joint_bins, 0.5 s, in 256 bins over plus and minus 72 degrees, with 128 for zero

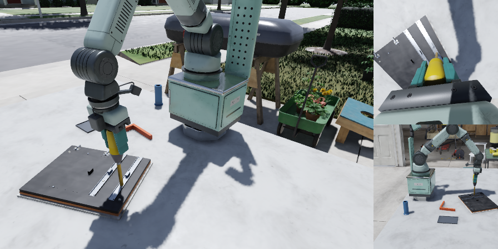R joints -4 43 3 100 -3 44 4, 470 23 165, -13 -1 -99, -8 100 0, 38. Camera 778 489 527, -70 -53 -48, -61 79 3

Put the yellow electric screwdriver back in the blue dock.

128 125 128 128 128 131 128 80
